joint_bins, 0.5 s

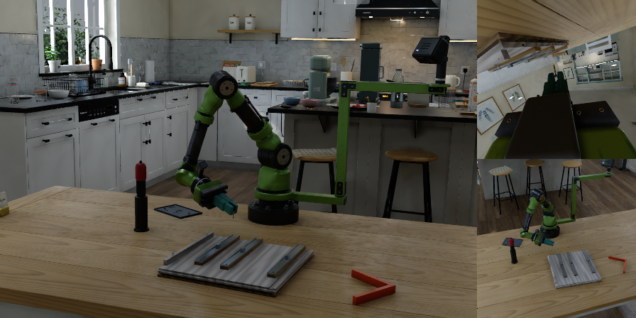R joints 34 37 -22 132 30 109 -21, 268 -56 856, 43 85 -31, -87 48 12, 6. Camera 1947 514 1327, -93 -31 -18, -31 95 2

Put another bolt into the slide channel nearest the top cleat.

132 158 160 109 130 137 94 0
